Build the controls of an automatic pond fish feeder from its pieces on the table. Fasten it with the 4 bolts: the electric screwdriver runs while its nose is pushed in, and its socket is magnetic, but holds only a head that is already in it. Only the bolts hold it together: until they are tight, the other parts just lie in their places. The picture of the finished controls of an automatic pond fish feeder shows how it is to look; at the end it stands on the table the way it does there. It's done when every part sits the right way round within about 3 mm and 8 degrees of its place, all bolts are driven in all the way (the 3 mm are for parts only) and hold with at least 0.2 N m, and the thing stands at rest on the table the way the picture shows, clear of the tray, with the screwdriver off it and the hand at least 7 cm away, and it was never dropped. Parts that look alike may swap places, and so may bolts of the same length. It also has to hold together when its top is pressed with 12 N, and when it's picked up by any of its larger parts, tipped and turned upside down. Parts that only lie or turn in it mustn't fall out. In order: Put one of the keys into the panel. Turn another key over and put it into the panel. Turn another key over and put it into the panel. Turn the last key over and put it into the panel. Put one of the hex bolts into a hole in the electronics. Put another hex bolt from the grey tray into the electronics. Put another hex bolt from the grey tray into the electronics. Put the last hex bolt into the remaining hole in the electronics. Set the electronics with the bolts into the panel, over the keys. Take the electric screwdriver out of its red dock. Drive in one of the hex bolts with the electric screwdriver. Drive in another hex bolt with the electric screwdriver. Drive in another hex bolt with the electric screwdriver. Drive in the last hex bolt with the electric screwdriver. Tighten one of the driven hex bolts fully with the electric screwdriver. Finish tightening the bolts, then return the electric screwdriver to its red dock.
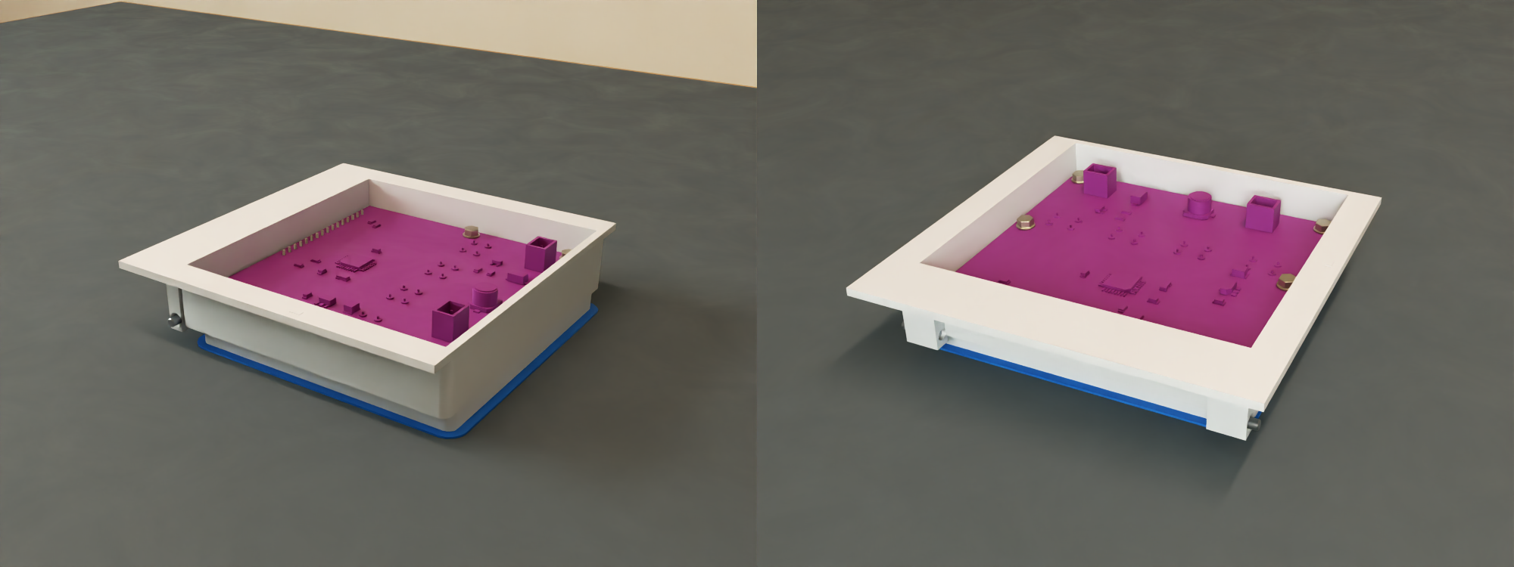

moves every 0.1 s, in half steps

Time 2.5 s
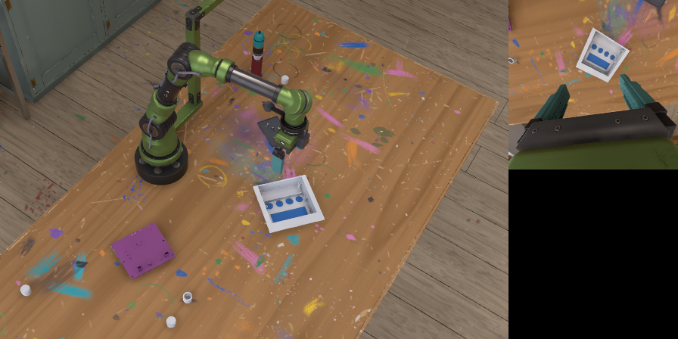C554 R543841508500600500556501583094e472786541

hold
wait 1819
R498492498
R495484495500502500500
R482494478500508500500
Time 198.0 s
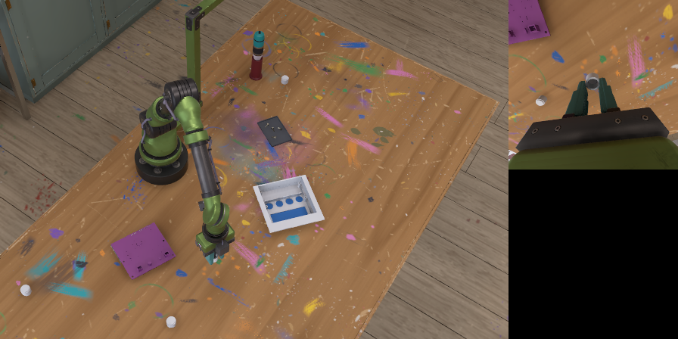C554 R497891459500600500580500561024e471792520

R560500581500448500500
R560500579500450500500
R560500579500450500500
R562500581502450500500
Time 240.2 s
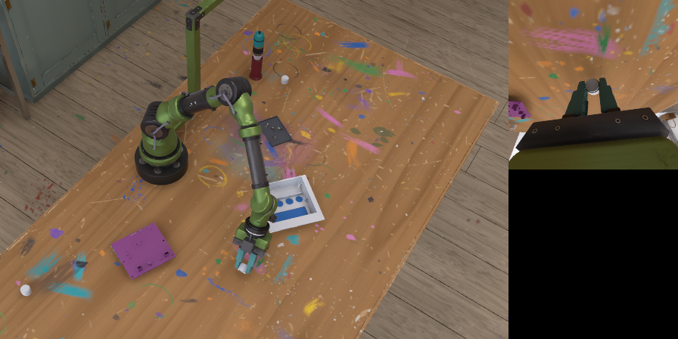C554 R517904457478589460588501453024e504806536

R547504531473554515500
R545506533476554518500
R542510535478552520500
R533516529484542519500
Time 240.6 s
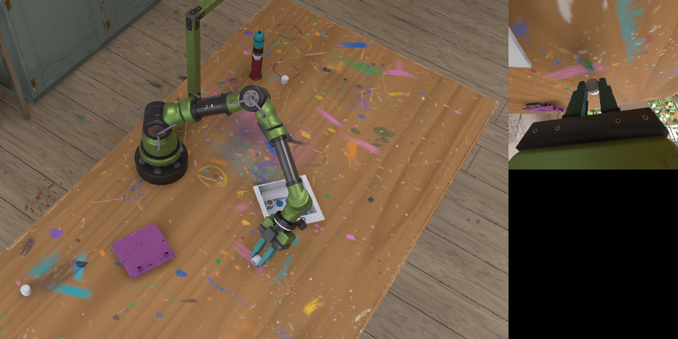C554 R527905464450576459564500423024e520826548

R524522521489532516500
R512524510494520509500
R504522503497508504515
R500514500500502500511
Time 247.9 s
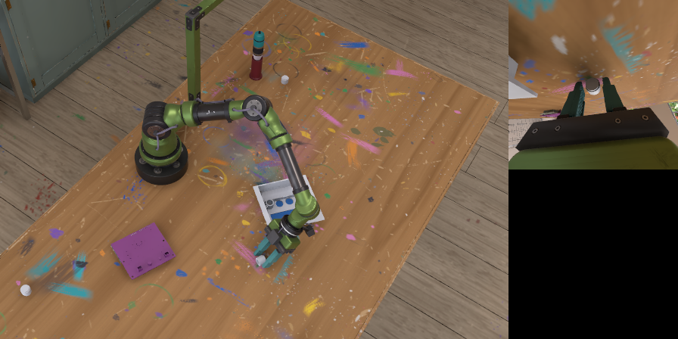C554 R529910466452582470554500416036e522832544

R502500500529500453500
R502500500534500448500
R500500500535500446500
R500500500533500445500
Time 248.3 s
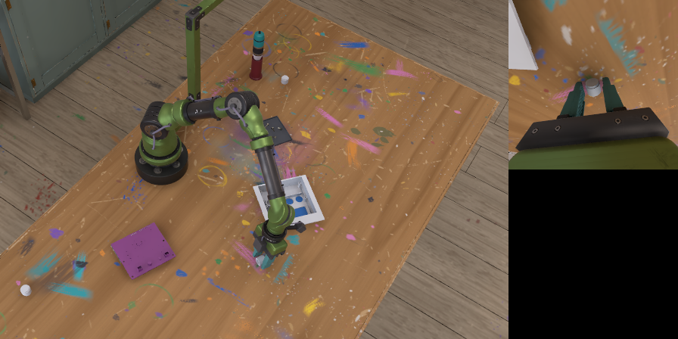C554 R529911466488599493554500416036e510815532

R500500498533500445500
R500500498535502446500
R500498498535502446500
R498498500535500446500
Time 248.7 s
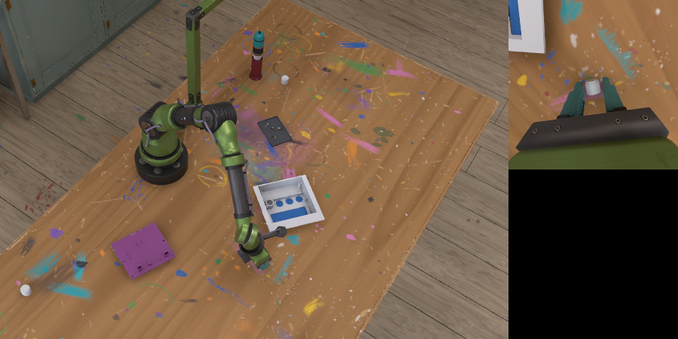C554 R529911466529594518553501415036e495809515

R500498500533500445500
R500500500530500449500
R500500498524500460500
R501500496515500472484
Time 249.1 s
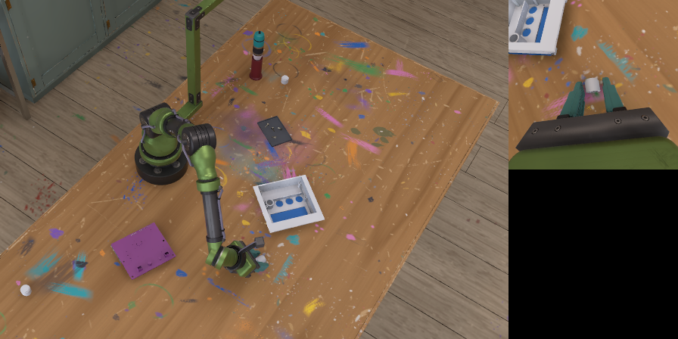C554 R529910465557574536553500415036e483813499

R500500498509500485500
hold
hold
hold
hold
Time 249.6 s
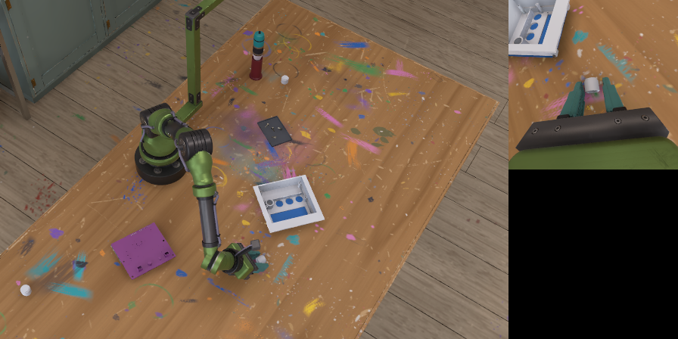C554 R530910465560570538553500415036e481815497

hold
hold
hold
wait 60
R500496500500500502500
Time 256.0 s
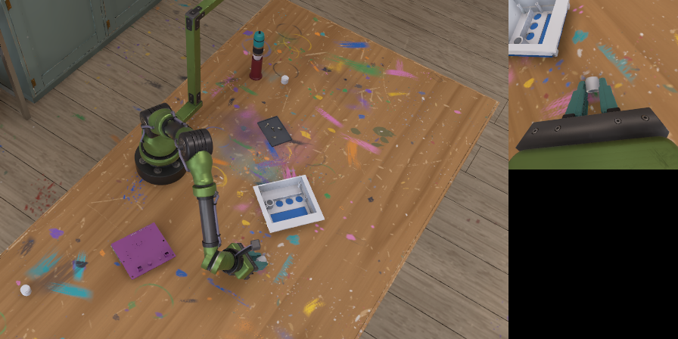C554 R529910465560571538553500415024e481815497

R500486500497500506500
R500484500491500515500
R500488502482498529500
R500494502476498542500
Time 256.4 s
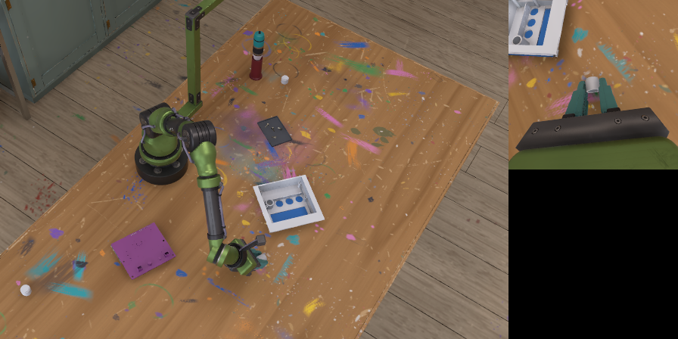C554 R529908465551580533554500416024e484811502

R500498502471500547500
R500500502468500551500
R500502500468500551500
R500500498468500551500e567512574
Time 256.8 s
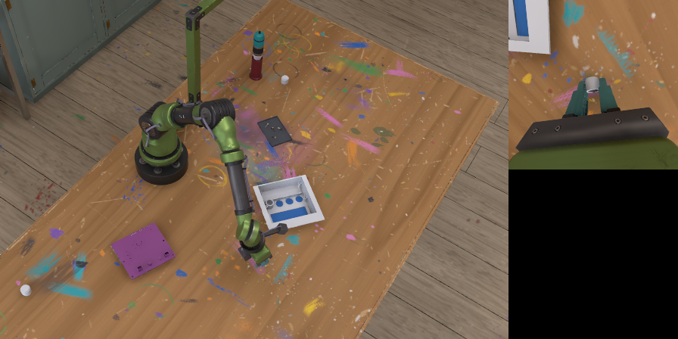C554 R529908465518598512554500416024e495807518

R498500500468500551500
R498500500470500551500
R500500500470500551500
R500500500468500551500
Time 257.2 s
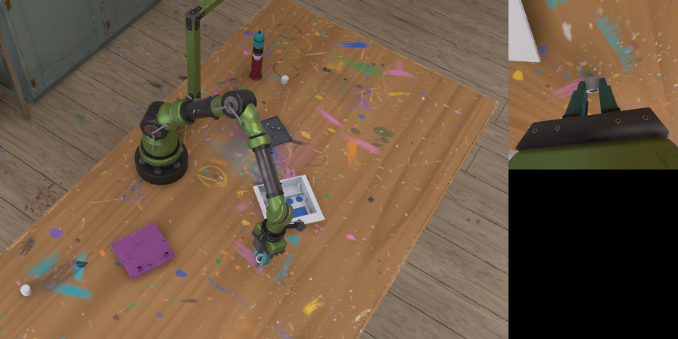C554 R529907465480597488553501416024e510814533

R500500502468500551500
R500502502471500547500
R500504502473500544500
R500510500479500533500
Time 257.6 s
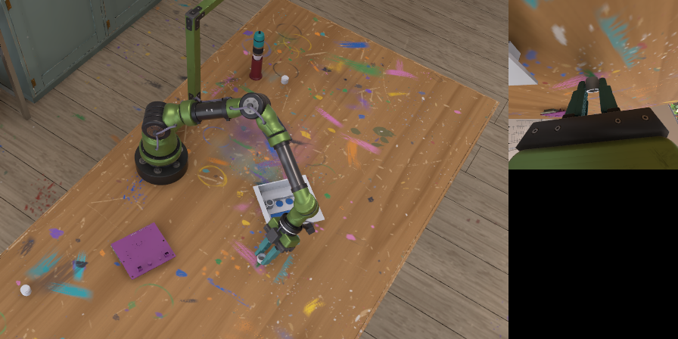C554 R529907465448579468553500415024e521830544

R500516502488500518500
R500516502497500507514
R500508500500500502511
hold
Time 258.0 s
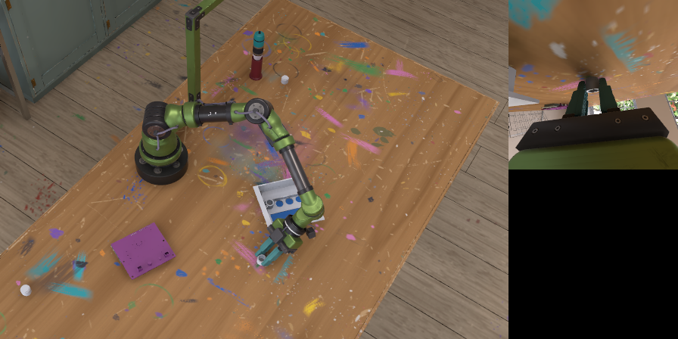C554 R529910466441572463553500415024e523836545

hold
hold
hold
hold
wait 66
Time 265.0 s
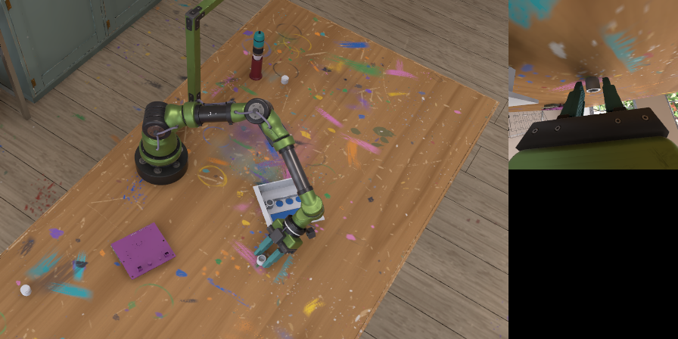C554 R529910466442573463553500415035e523836545

R500500500500500498500
R500500500504500491500
R500500502512500482500
R500500500520502471500
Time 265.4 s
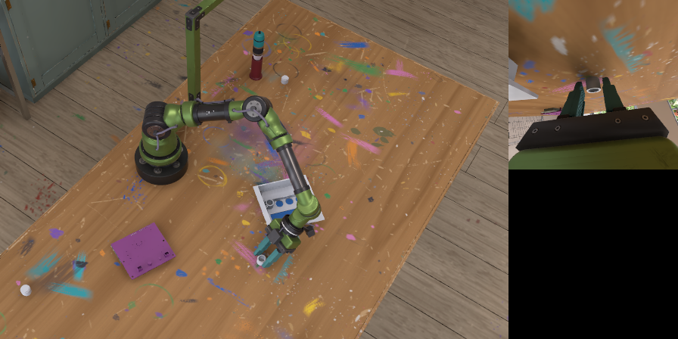C554 R529910466449580468553500415035e522832544

R502498500524502460500
R504496501527502452500
R504496501530500449500
R502496500530500451500
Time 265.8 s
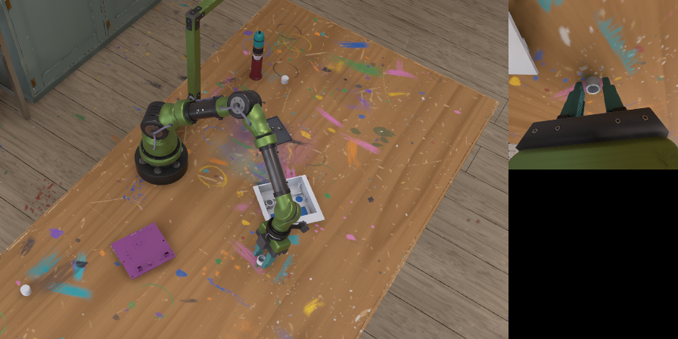C554 R530910466481597488552500415035e512817534

R502496502524502458500
R502496502518502471500
R500496500512500482484
hold
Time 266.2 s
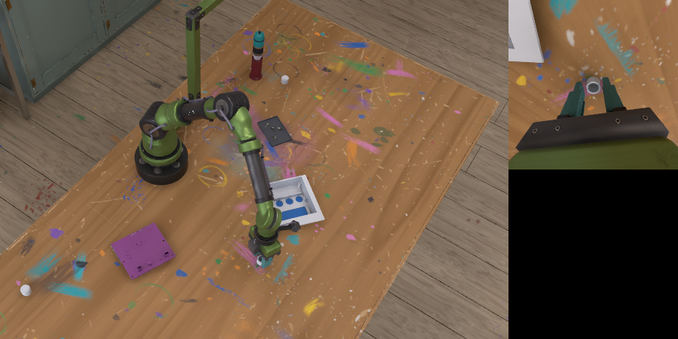C554 R530909466500600500552500415035e503809526

hold
hold
hold
hold
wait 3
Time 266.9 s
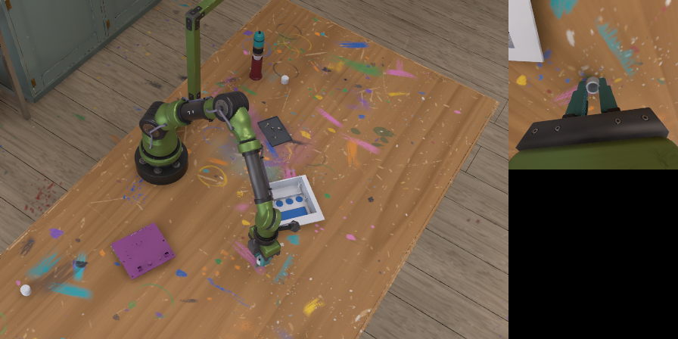C554 R530909466500600500552500415024e502809525

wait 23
R500494500
R500482500
R500462508500502500500
R502442521500504500500
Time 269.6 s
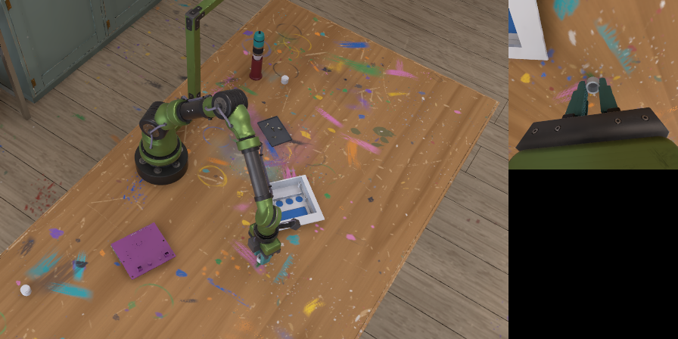C554 R530906466500600500552500414024e501807527

R512444545500506500500
R523460574502510500500
R530476589502512500500
R533486594502512500500
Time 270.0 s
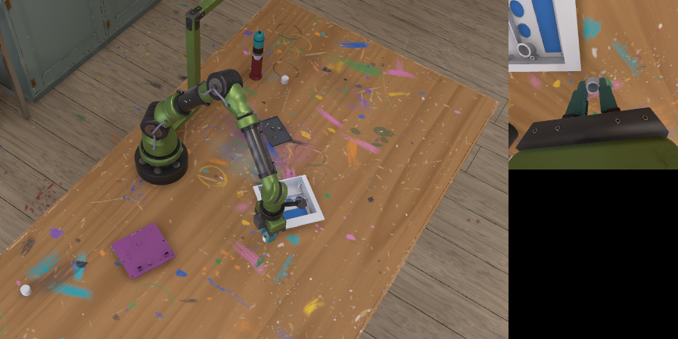C554 R534895481500600500545500411024e497800538

R533496596502514500500
R532502598502514500500
R531506595500512500500
R529508593500512502500
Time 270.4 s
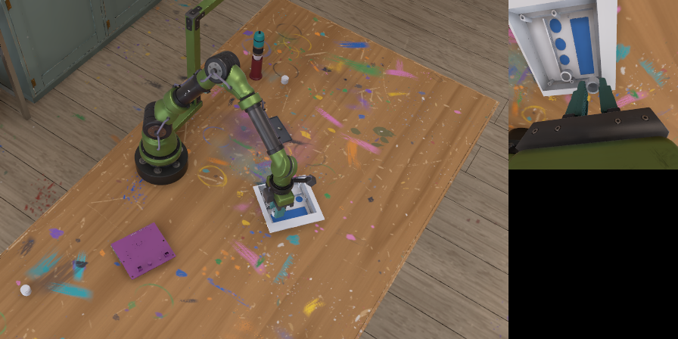C554 R541895502500600500537500407024e496797550

R523516582502512500500
R517526569502510500500
R512532545
R504532519
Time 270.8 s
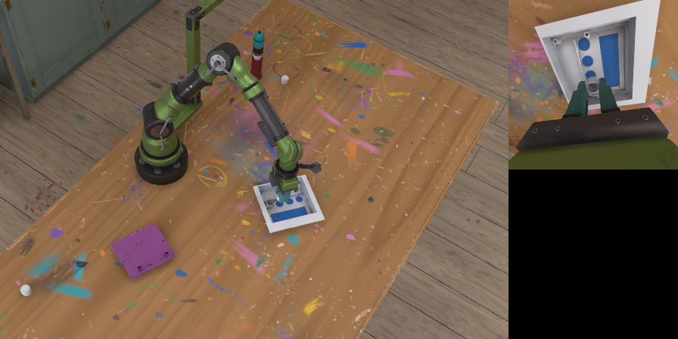C554 R545900516500600500530501405024e497798557

R499522504
R500508498
hold
hold
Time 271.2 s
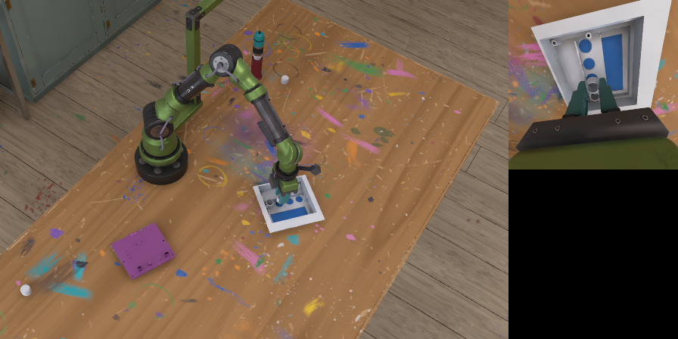C554 R545903517500600501530501405024e498799557

hold
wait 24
R498508502e505504507
R497516504
R499520506
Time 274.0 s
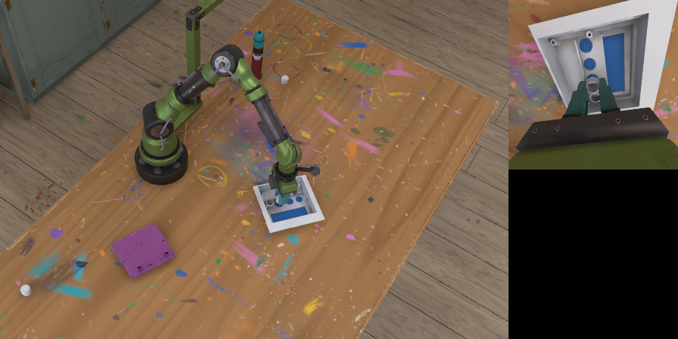C554 R545905517500600501530501405024e499800558

R499522504
R498518502
R498508500
R498504500
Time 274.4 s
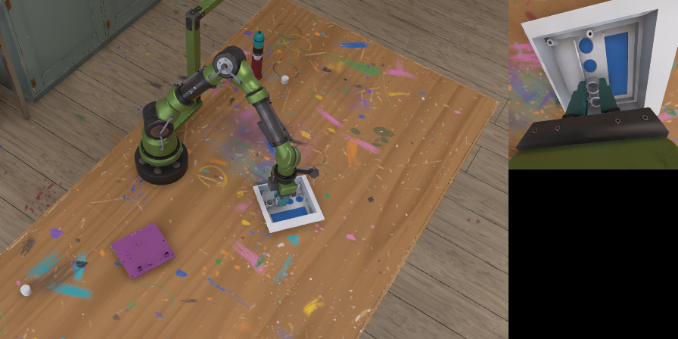C554 R544908517500600501530501405024e501801558

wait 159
R500500500500500500514
R500500500500500500508
hold
hold
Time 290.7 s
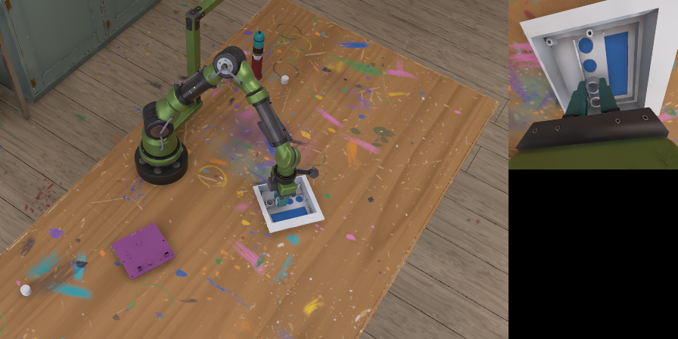C554 R544908517500600501530501405024e501801558

hold
hold
R500492500
R500480502
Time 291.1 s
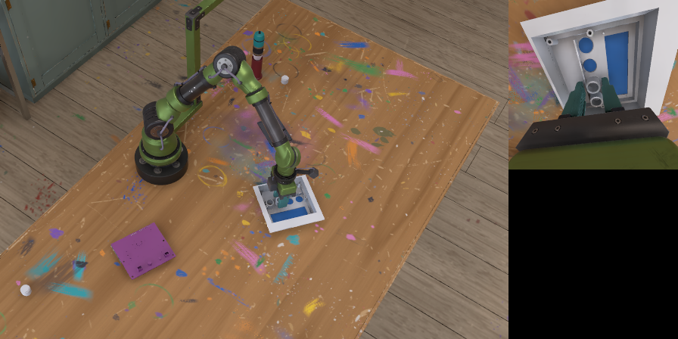C554 R544908517500600501530501405032e500801558

R500464512500496498500
R502450531501490494500
R504448554503482493510
R504460574506474489500
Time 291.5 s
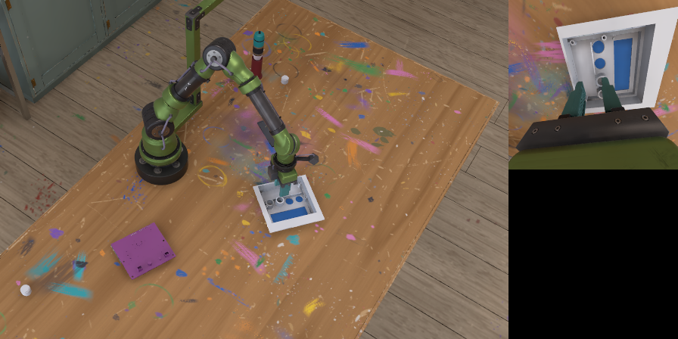C554 R545898524503600502537501407032e492795560

R503476592507470485500e441466499
R503486602509468485500
R504492605509468485500e457478490
R505496603511466486500
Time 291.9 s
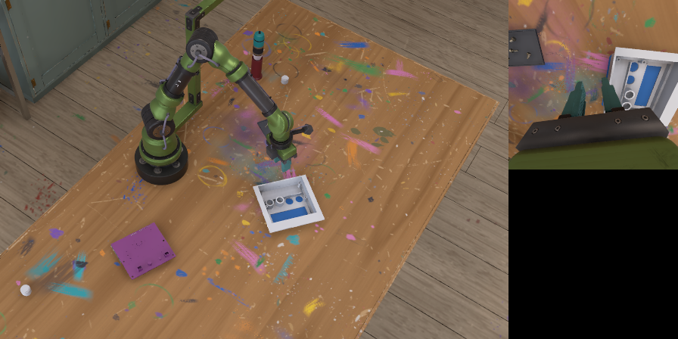C554 R545895545513599510558500419032e481789559

R505498601513466486500
R506502605512466488500
R506502605512468488500
R506500605514468489500
